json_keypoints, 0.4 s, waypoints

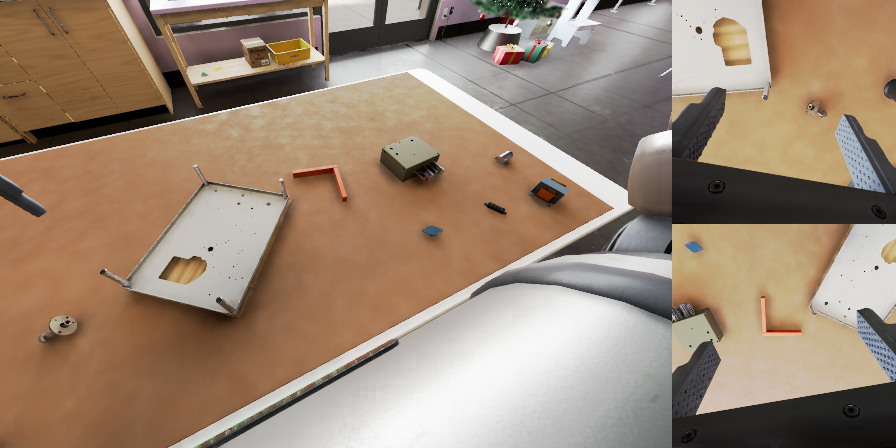R 378 -139 1248, 0 0 -100, 0 100 0, 110. L 369 243 1045, 0 0 -100, -56 83 0, 89. Base. Head -25 54. Camera 106 -31 1238, 53 -25 -81, -42 -91 0
{"right": {"points": [378.1, -139.1, 1367.6, 378.1, -204.2, 1247.6, 377.6, -74.2, 1247.5]}, "left": {"points": [369.1, 243.2, 1165.2, 338.7, 287.9, 1045.1, 399.9, 198.0, 1045.3]}, "base": [0.0, 0.0, 0.000], "head": [-0.437, 0.944]}

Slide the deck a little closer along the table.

{"right": {"points": [378.3, -139.4, 1367.5, 378.3, -204.4, 1247.5, 377.8, -74.4, 1247.4]}, "left": {"points": [361.0, 180.5, 1107.8, 320.2, 196.4, 987.8, 402.3, 165.0, 987.9]}, "base": [-0.1, 0.0, 0.000], "head": [-0.435, 0.944]}
